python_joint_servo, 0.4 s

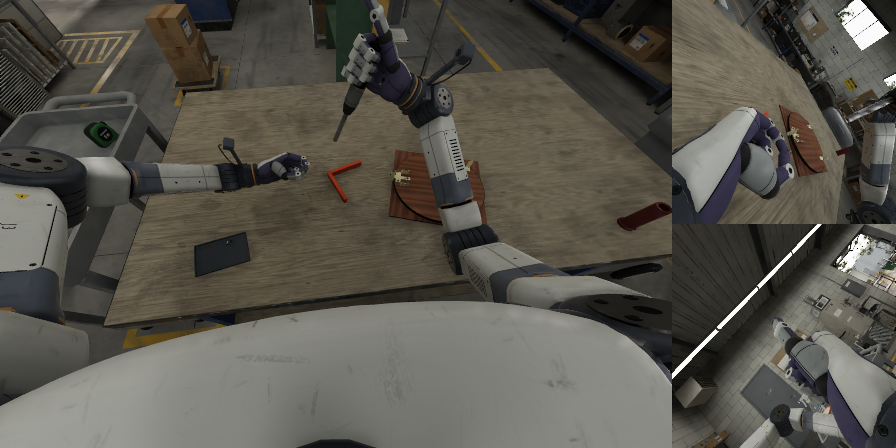R joints 34 17 -11 91 133 -61 19, 529 -86 428, -54 76 37, 84 43 34, 0, tips 68 94 80, 22 36 65, 5 32 59, -12 29 55, -28 36 67. L joints 82 30 -127 73 41 47 134, 562 11 130, -45 -89 -5, -88 44 17, 0, tips 18 -40 106, 19 -52 108, 6 -44 66, -10 -42 59, -21 -41 53. Torso joints 671. Base. Camera 116 -9 605, 49 -6 -87, -13 -99 0
right.servo_j([0.601, 0.301, -0.186, 1.593, 2.326, -1.063, 0.331])
right.gripper.move(0.000)
right.move_thumb(0.068, 0.094, 0.080)
right.move_index(0.022, 0.036, 0.065)
right.move_middle(0.005, 0.032, 0.059)
right.move_ring(-0.012, 0.029, 0.055)
right.move_little(-0.028, 0.036, 0.067)
left.servo_j([1.424, 0.529, -2.219, 1.277, 0.710, 0.815, 2.331])
left.gripper.move(0.000)
left.move_thumb(0.018, -0.040, 0.106)
left.move_index(0.019, -0.052, 0.108)
left.move_middle(0.006, -0.044, 0.066)
left.move_ring(-0.010, -0.042, 0.059)
left.move_little(-0.021, -0.041, 0.053)
torso.move(0.671)
base.move(0.000, 0.000, 0.000)

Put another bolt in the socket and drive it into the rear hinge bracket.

right.servo_j([0.613, 0.230, -0.250, 1.608, 2.259, -0.992, 0.320])
right.move_thumb(0.064, 0.096, 0.080)
right.move_index(0.022, 0.036, 0.061)
right.move_middle(0.005, 0.036, 0.056)
right.move_ring(-0.011, 0.031, 0.052)
right.move_little(-0.028, 0.037, 0.063)
left.servo_j([1.424, 0.530, -2.219, 1.279, 0.711, 0.814, 2.330])
left.move_thumb(0.019, -0.044, 0.104)
left.move_index(0.020, -0.049, 0.106)
left.move_ring(-0.010, -0.041, 0.059)
